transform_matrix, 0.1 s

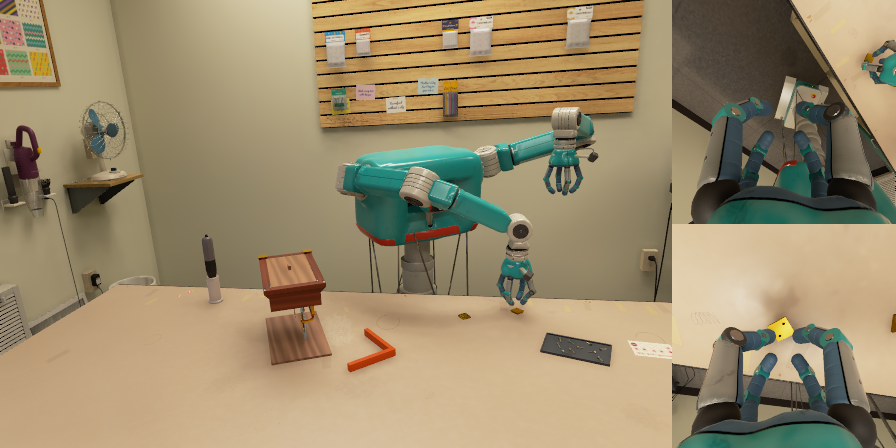R 506 28 37, 0 0 -100, -91 -41 0, 29, tips 0 -21 122, 22 0 122, 0 22 121, -20 0 122. L 406 281 307, 0 0 -100, 87 -50 0, 39, tips 0 26 123, 26 0 123, 0 -26 123, -26 0 123. Base. Camera 1512 -860 643, -91 32 -27, 35 93 -7
right matrix: 0.407 -0.913 0.000 0.506 -0.913 -0.407 0.000 0.028 0.000 0.000 -1.000 0.037; gripper: 0.029; thumb: 0.000 -0.021 0.122; index: 0.022 0.000 0.122; middle: 0.000 0.022 0.121; ring: -0.020 0.000 0.122
left matrix: 0.497 0.868 0.005 0.406 0.868 -0.497 0.002 0.281 0.005 0.003 -1.000 0.307; gripper: 0.039; thumb: 0.000 0.026 0.123; index: 0.026 0.000 0.123; middle: 0.000 -0.026 0.123; ring: -0.026 0.000 0.123
base: 0.000 0.000 0.000

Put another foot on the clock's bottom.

right matrix: 0.217 -0.976 -0.001 0.513 -0.976 -0.217 0.000 0.027 0.000 0.001 -1.000 0.029; gripper: 0.028; index: 0.021 0.000 0.122; middle: 0.000 0.021 0.121; ring: -0.019 0.000 0.121
left matrix: 0.497 0.868 0.005 0.406 0.868 -0.497 0.002 0.281 0.004 0.003 -1.000 0.307; index: 0.027 0.000 0.124; middle: 0.000 -0.026 0.124; ring: -0.026 0.000 0.124
base: 0.000 0.000 0.001
